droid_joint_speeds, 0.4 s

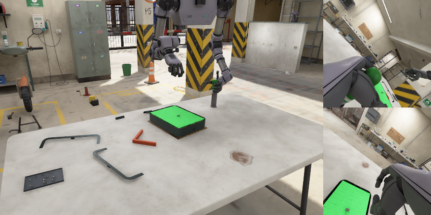R joints -14 7 131 11 -74 -4, 400 -270 308, 9 2 -100, 98 18 9, 8, tips 16 30 109, 22 62 109, 5 44 74, -11 40 66, -27 37 59. L joints -32 7 79 136 -61 -55, 196 63 181, 20 -98 5, -98 -20 -5, 96, tips 15 12 123, 25 -101 126, 5 -106 126, -16 -106 122, -39 -99 105. Torso joints 663. Base. Camera 1638 -749 641, -89 28 -37, 30 95 -1

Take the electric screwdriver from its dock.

[0.00, 0.00, 0.00, 0.00, 0.00, 0.00, 0.92, 0.000, 0.000, 0.000, 0.000, 0.000, 0.000, 0.000, 0.000, 0.000, 0.000, 0.000, 0.000, 0.000, 0.000, 0.000, 0.01, -0.05, 0.00, -0.05, 0.01, 0.00, 0.00, 0.000, 0.000, 0.000, 0.000, 0.000, 0.000, 0.000, 0.000, 0.000, 0.000, 0.000, 0.000, 0.000, 0.000, 0.000, 0.000, 0.000, 0.000, 0.000]
